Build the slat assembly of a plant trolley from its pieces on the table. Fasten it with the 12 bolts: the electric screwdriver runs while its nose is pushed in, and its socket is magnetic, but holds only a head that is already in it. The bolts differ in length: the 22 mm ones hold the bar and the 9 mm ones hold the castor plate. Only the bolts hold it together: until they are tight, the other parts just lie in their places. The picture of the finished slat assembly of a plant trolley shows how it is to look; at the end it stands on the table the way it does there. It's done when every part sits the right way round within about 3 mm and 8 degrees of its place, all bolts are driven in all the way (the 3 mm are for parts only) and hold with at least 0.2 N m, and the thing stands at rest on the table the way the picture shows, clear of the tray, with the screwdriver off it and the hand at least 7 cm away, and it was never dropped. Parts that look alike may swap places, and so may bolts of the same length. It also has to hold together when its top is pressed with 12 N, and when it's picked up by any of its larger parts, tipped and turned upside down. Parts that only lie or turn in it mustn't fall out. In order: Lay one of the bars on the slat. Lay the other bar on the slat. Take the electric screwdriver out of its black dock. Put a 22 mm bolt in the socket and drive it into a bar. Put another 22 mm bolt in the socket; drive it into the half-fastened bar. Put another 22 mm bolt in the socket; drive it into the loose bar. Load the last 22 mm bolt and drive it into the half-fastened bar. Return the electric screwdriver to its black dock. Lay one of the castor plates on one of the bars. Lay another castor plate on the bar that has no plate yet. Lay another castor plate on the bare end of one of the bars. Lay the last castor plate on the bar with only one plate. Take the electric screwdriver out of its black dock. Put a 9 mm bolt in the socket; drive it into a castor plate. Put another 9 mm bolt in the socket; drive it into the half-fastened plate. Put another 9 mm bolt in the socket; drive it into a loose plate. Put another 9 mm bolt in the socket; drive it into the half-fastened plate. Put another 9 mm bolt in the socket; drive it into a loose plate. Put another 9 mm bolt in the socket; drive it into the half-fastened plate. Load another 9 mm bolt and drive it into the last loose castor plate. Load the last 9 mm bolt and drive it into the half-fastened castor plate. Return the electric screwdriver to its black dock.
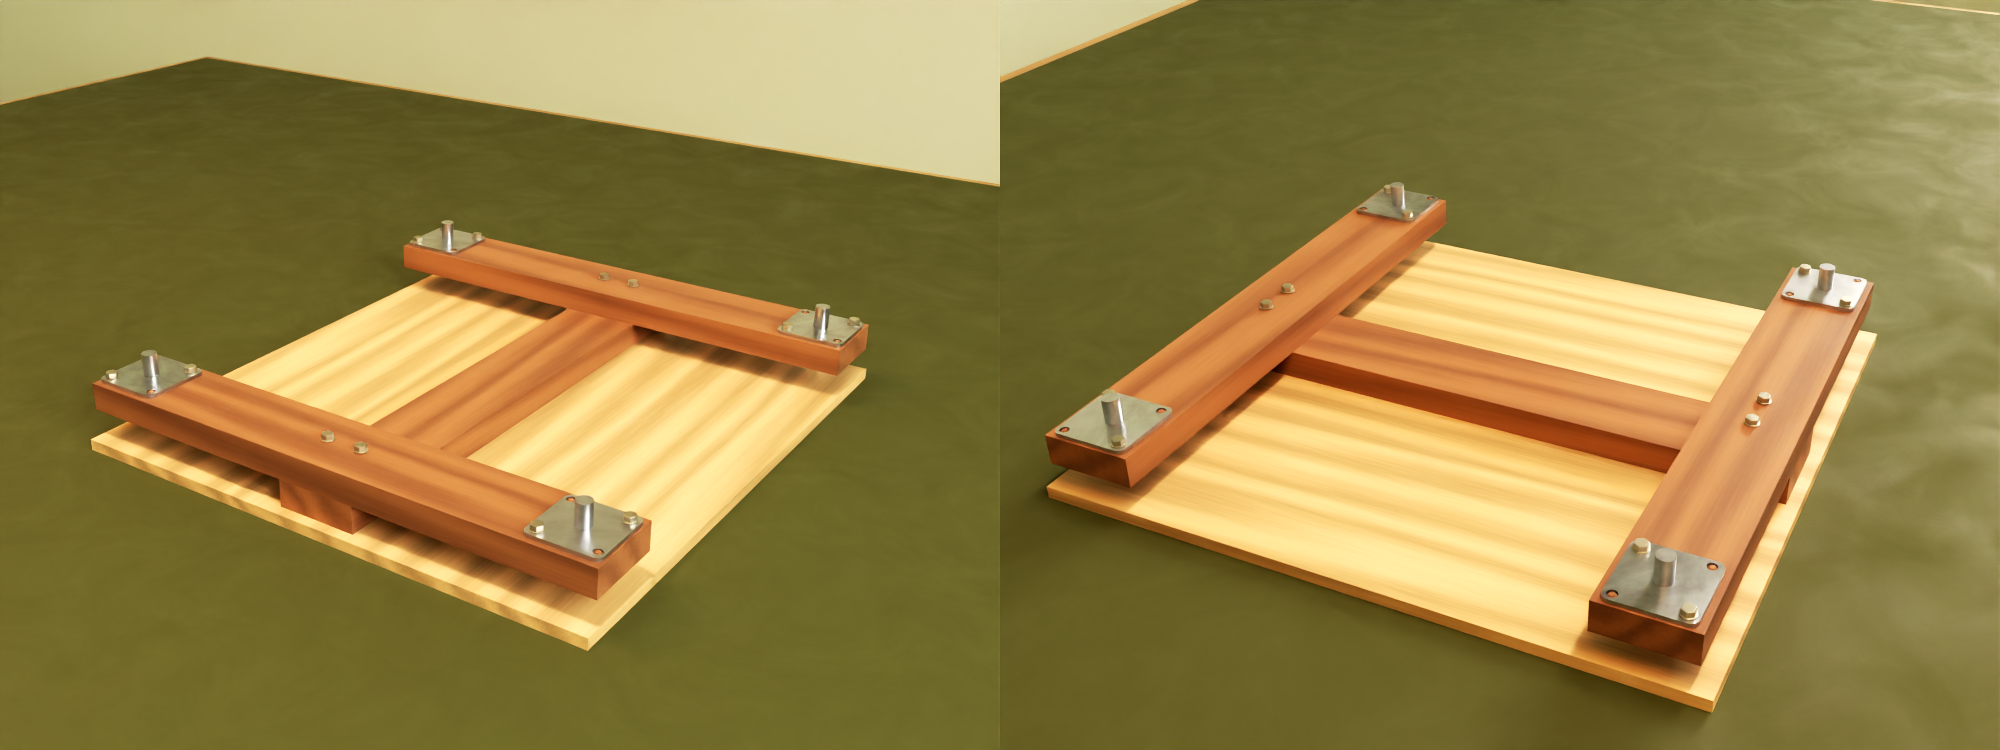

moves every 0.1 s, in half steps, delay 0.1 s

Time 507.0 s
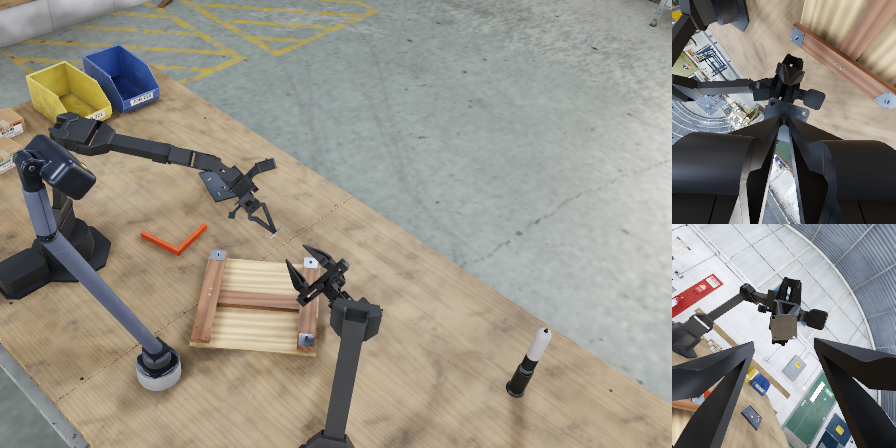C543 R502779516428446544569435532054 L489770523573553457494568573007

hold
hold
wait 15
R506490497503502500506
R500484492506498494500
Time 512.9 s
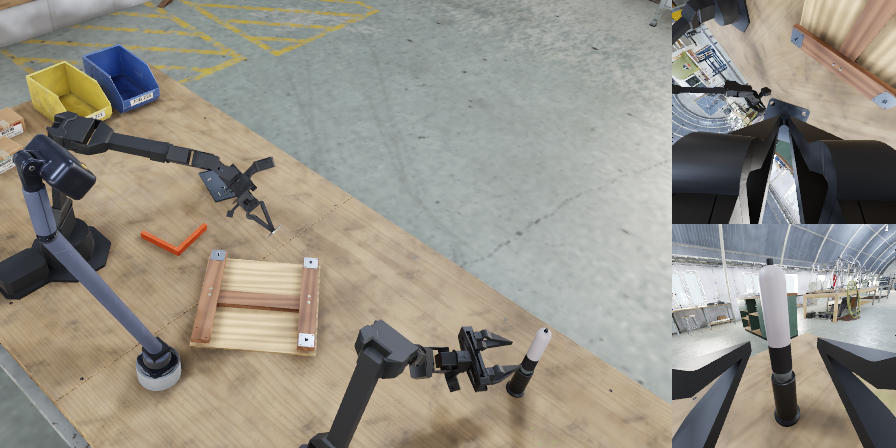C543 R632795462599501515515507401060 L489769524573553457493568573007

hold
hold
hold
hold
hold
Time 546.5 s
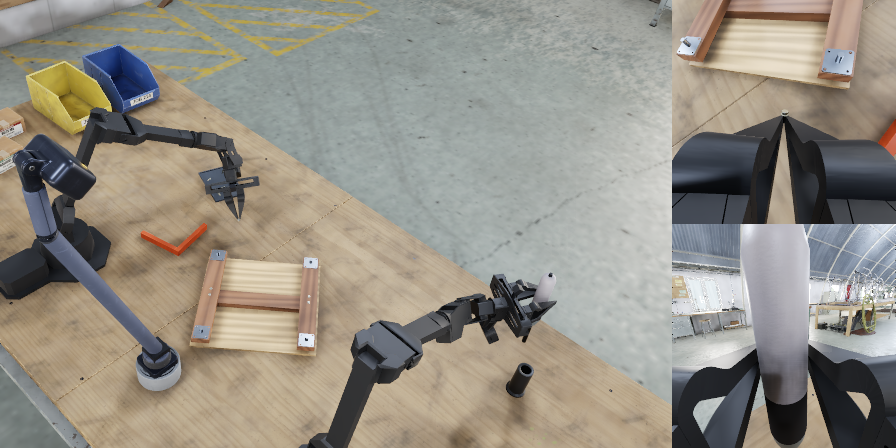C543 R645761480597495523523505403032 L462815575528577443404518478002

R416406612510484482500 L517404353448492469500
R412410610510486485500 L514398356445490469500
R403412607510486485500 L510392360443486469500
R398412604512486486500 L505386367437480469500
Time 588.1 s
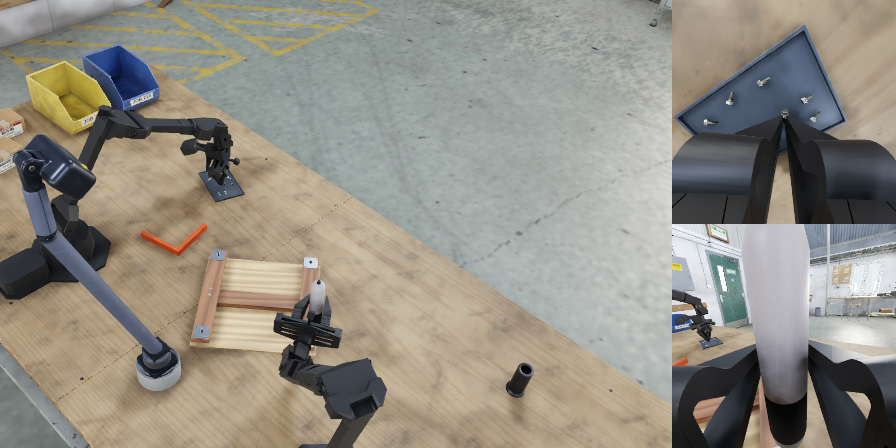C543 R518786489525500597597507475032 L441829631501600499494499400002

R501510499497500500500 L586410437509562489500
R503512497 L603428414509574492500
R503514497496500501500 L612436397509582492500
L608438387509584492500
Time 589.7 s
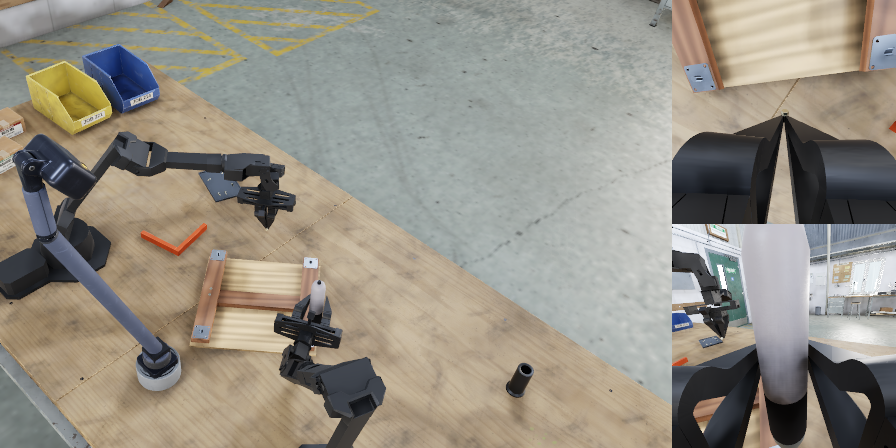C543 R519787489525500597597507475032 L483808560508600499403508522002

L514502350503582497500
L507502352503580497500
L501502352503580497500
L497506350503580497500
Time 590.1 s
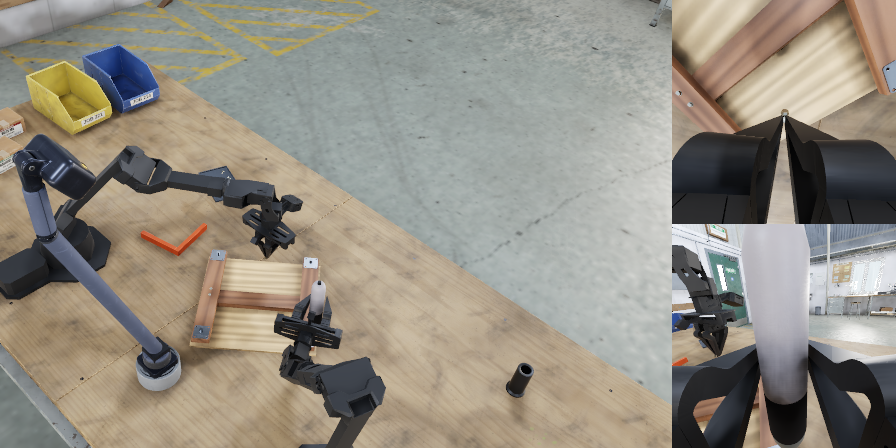C543 R519787489525500597597507475032 L485812537505600498423505564002

R501514496 L494512356501578499500
L490518365500572497500
L487528388500560497500
R500514497 L486540416500546497500
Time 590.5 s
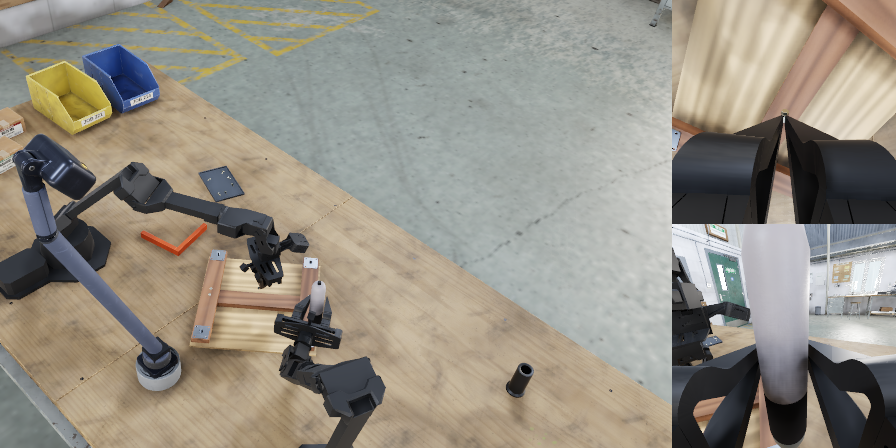C543 R519787489525500597597507475032 L483818512501600498462503593002

L491546445500530497500
L495552472500518500500
L500546489
L503536494
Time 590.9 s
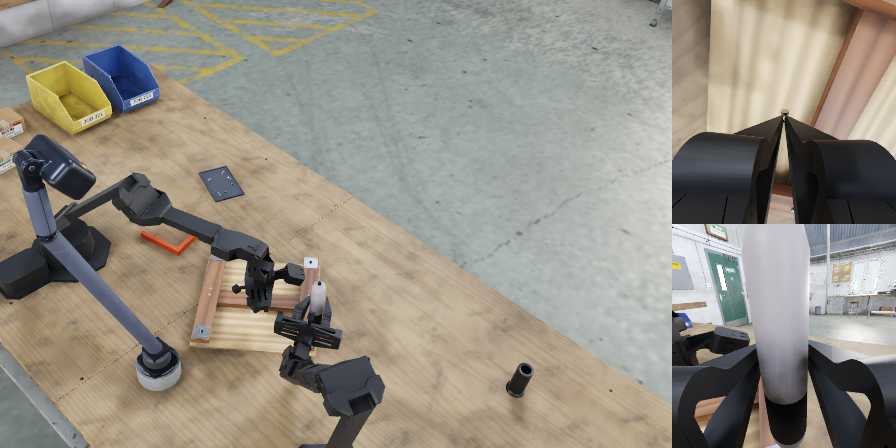C543 R519788489525501597597507475032 L481827503500600498479502598002

L503526497
R500510497 L501520496
L499514496500502500500
R500512497 L499510496
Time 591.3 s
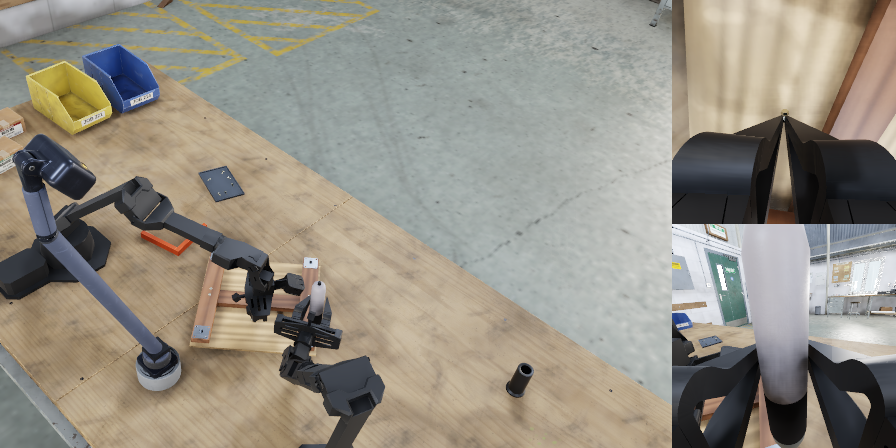C543 R519788489525501597597507475032 L481833503500600498479502598002

L499506496
R497512497 L499508496501502501500
hold
R499512496
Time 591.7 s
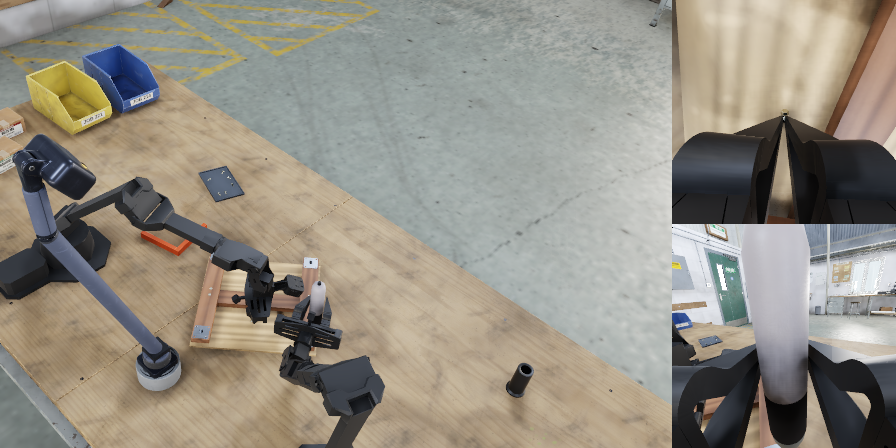C543 R519788489525501597597507475032 L481834503500600498479502598002

hold
R499512499
hold
R500512497
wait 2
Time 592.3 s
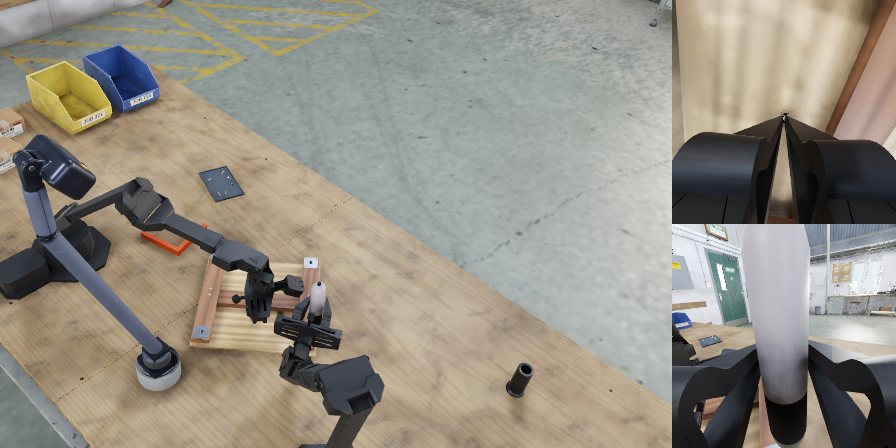C543 R519788489525501597597507475032 L481834503500600498479501598002

R501512499
hold
hold
hold
R501512499
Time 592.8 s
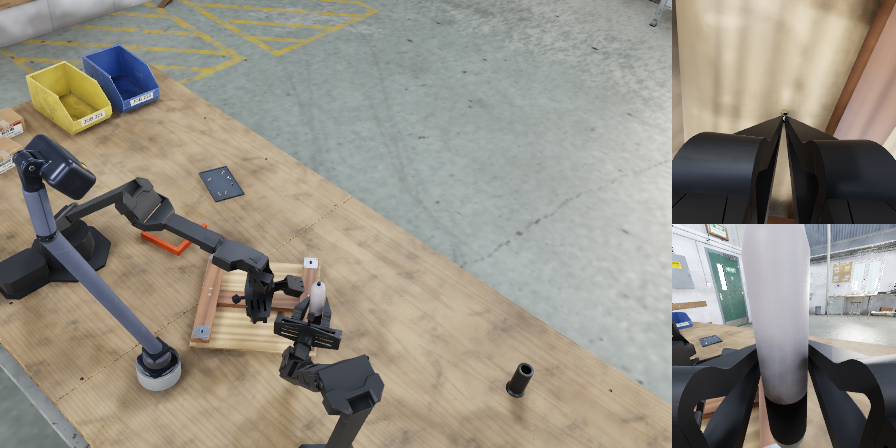C543 R518788489525501597597507475032 L481834503500600498479501598002

R500512497
R500506497499500501500
R499494499501500501500
R499486501504500501500
R499482504
R499486504504500501500
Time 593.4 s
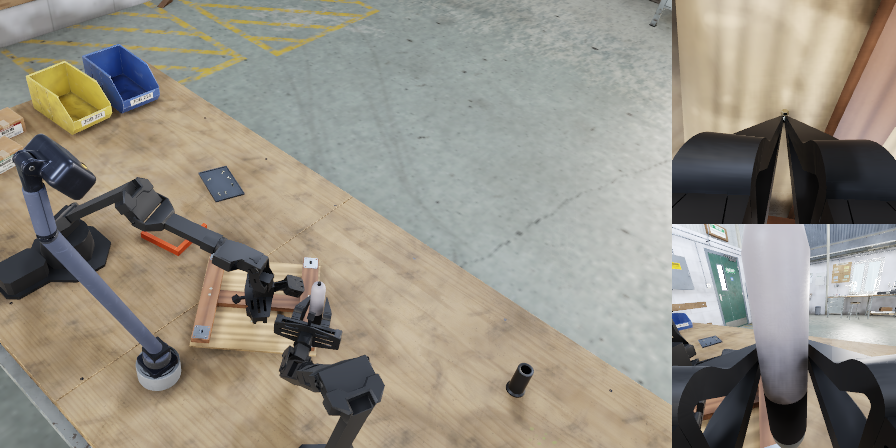C543 R519788489525500597597507475032 L481834503500600498479501598002

R497494506501500501500
R499504504500500500500
R500512500497500500500
R500516500
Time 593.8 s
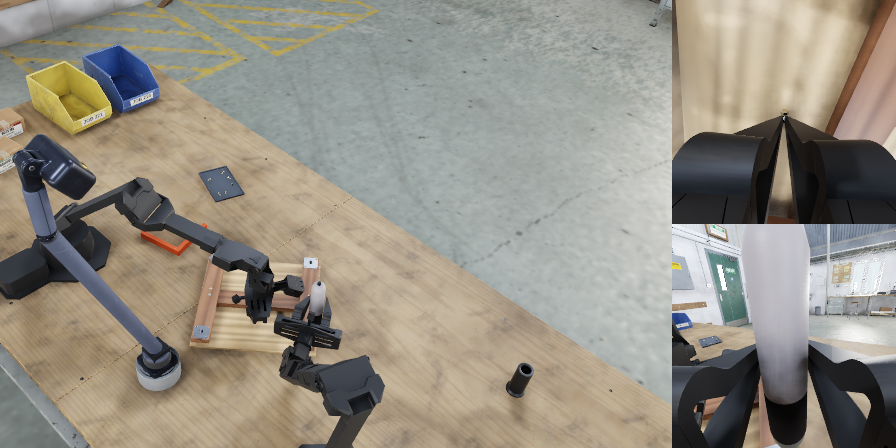C543 R519788489525500597597507475032 L481834503500600498479501598002

R503516500496500501500
hold
R501516499
hold
hold
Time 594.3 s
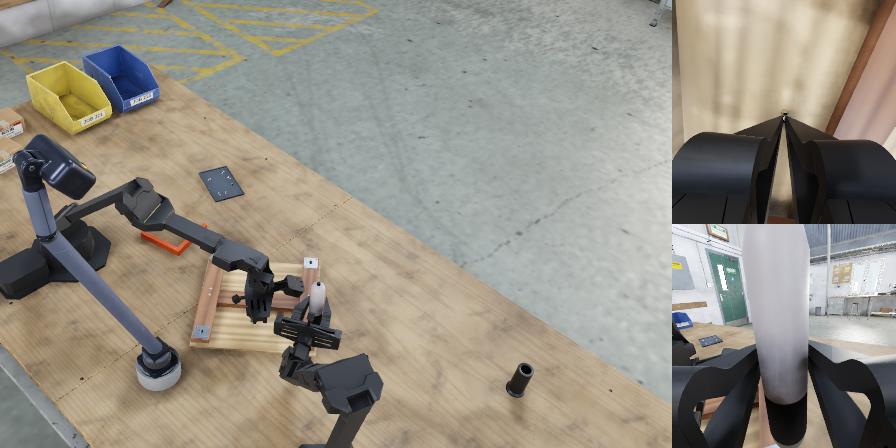C543 R518788489525500597597506475032 L481834503499600499479501598002

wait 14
R503516497494500500500
hold
hold
hold
hold
hold
R503516497
hold
hold
hold
hold
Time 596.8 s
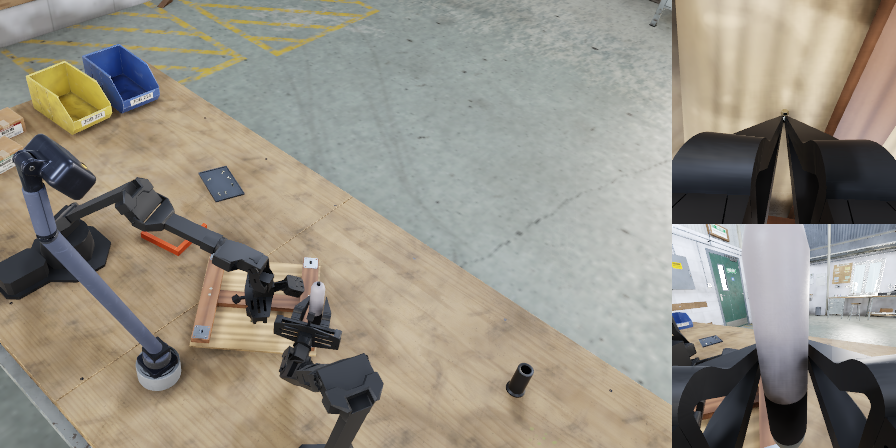C543 R518788489525500597597506475032 L481834503499600499479501598002

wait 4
R503514497 L497508497
R501510499496500501500 L496508499
R500502497499500501500 L496508499500500503500
R501490496501500501500
R501478496506500503500
R500470497508500503500
R499464499511500503500
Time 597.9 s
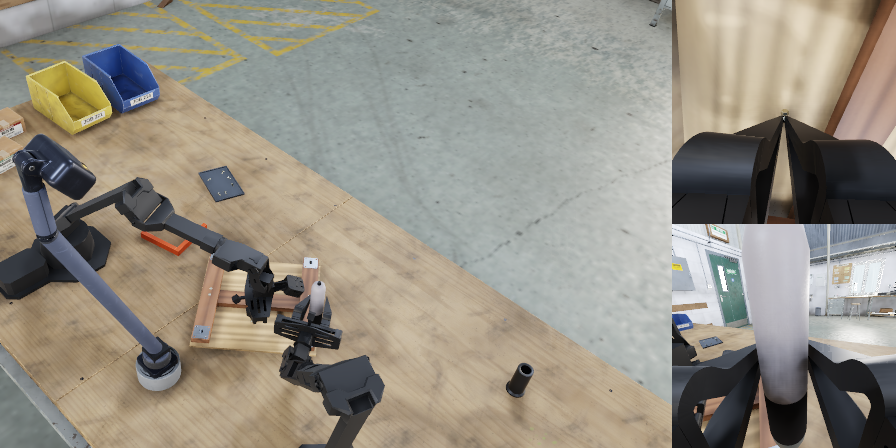C543 R519787489525499597597507475032 L481834503500600499479501598002

R499452499515500505500
R497440500518500505500
R497428503
R496422504
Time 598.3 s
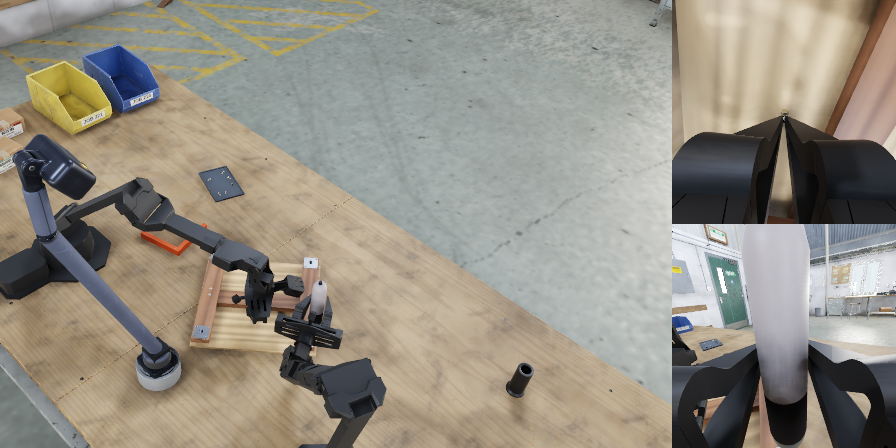C543 R519785488525498597596509475032 L481834503500600499479501598002

R494414506510500502500
R496410504507500502500
R494408506504500501500
R493416504504498501500 L500498497500500500500
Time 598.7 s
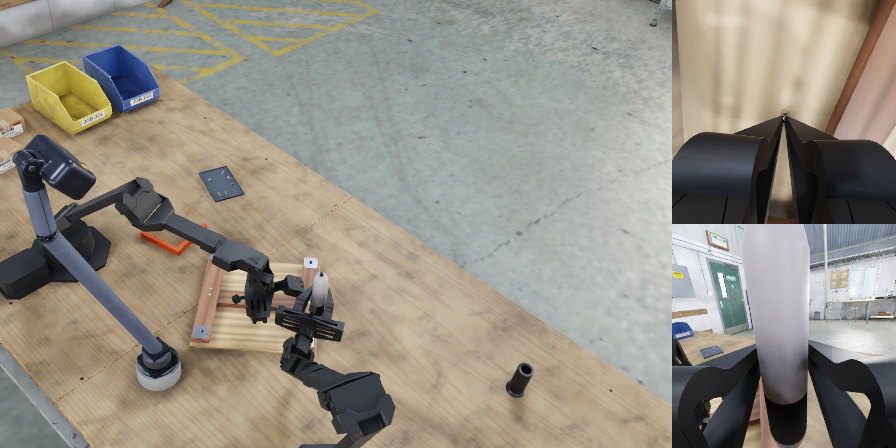C543 R519777488526497597596508475032 L481834503499600499479501598002

R494428503 L506474494499500496500
R493444501506498503500 L511448492497500491500
R496454501 L514426492496500490500
R494462503 L514406492493500490500
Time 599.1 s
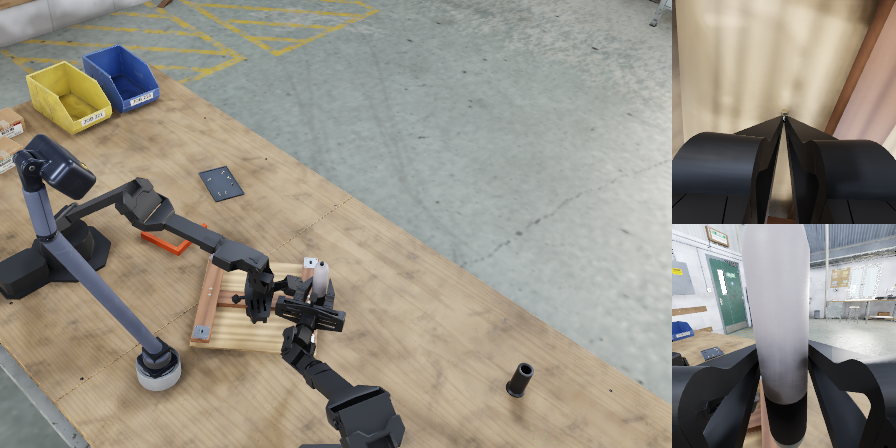C543 R519771489525499597597506475032 L480833503499600499479501598002

R490466504 L506392492487498493500
R484464510508498500500 L490386487476492498500
R478450521510500499500 L465392478459486509500
R472432535514502497500 L441400468440476522500
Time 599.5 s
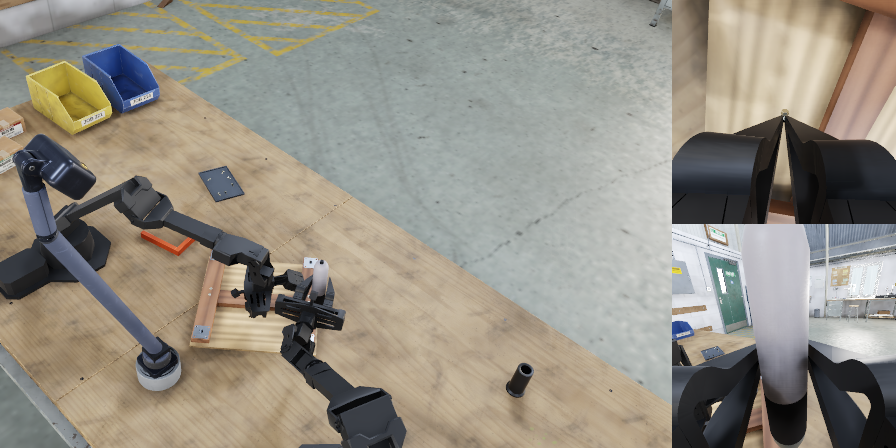C543 R518770489525500597597507475032 L479826501497600495478504598002

R467410549517506497500 L417402457420464535500
R459390561520510498500 L410390450404452542500
R449376571520512498500 L417370452396440542500
R441366577521514499500 L434354461393430542500
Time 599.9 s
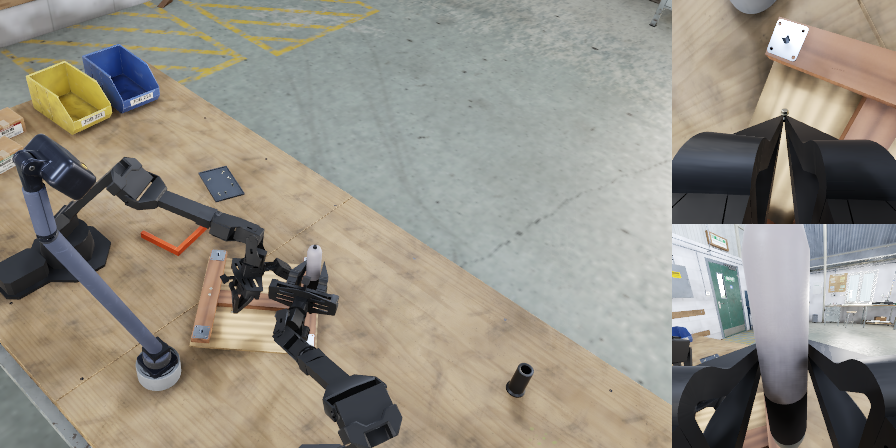C543 R513760497528494596596505472032 L465814494481585451455537581002

R436362578520514500500 L454344478396422539500
R434362575518516502500 L473340498399416539500
R432366571515516505500 L494342528403410538500
R428372567511516506500 L510354557407406536500
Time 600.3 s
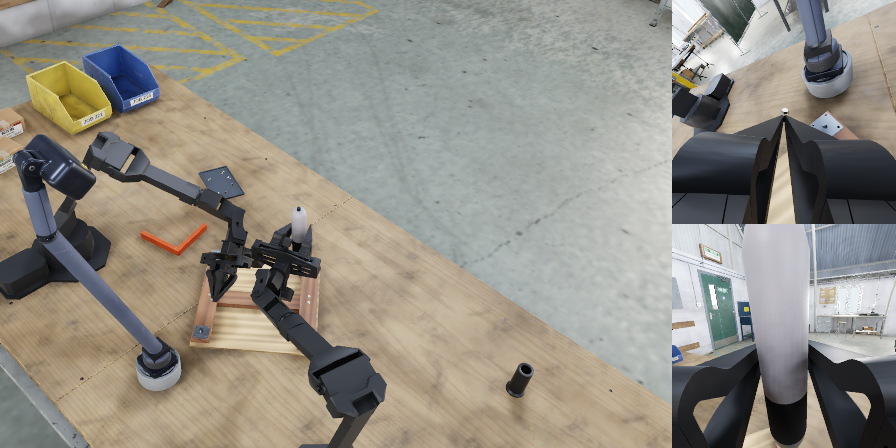C543 R503743510536488593593505464032 L457795491495541409419552528002

R420378561508516509500 L524374588412404535500
R410386553504516510500 L528396612416402534500
R399398545500512511500 L523420636423404532500
R393412536496508513500 L514438645432408530500
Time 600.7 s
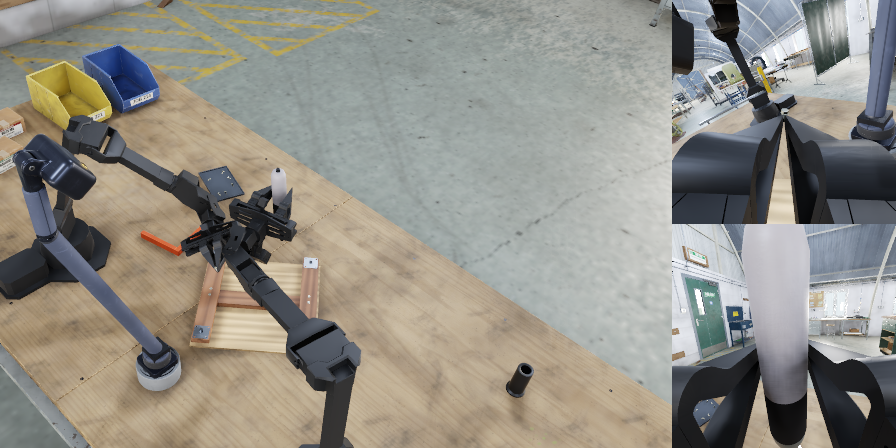C543 R493730520544488589590506457032 L460780501534504406411533469002

R396432522493504515500 L507456635443420524500
R411448511493502515500 L508470603454436519500
R435464502496500513500 L517478561467456512500
R463466494 L526478525479472507500
